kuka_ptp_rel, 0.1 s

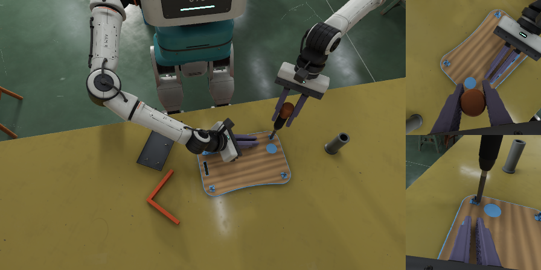R joints 76 12 -107 71 -37 35 -79, 457 153 27, -14 80 -58, 99 17 0, 9. L joints 115 61 -110 120 -86 67 -157, 461 213 183, 29 -20 -93, -58 -82 0, 34. Torso joints 311. Base. Camera 806 -93 871, -43 7 -90, 16 99 0

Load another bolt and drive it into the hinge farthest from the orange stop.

R: GRIP(9.8)
L: PTP_REL {A1 -0.09, A2 -0.01, A3 -0.04, A4 0.01, A5 -0.10, A6 -0.08, A7 0.03}
L: GRIP(24.7)
